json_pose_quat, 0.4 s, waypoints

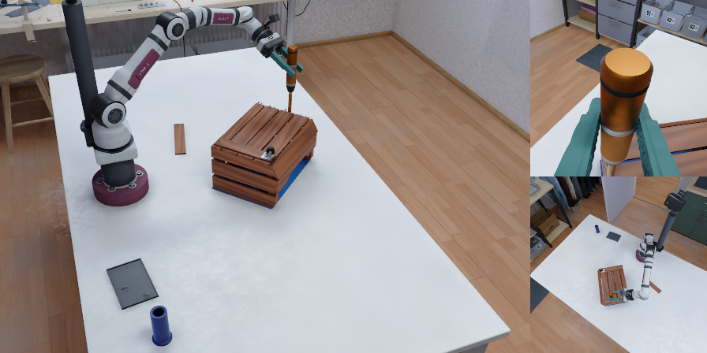R 579 6 321, 43 -78 -46, -87 -49 1, 31. Camera -82 -1475 1144, 28 74 -61, 94 -35 2
{"arm": {"position": [0.579, 0.006, 0.321], "rotation": [0.265, 0.738, -0.431, 0.447], "gripper": 0.031}}

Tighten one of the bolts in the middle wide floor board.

{"arm": {"position": [0.579, 0.006, 0.317], "rotation": [0.264, 0.739, -0.432, 0.445], "gripper": 0.001}}
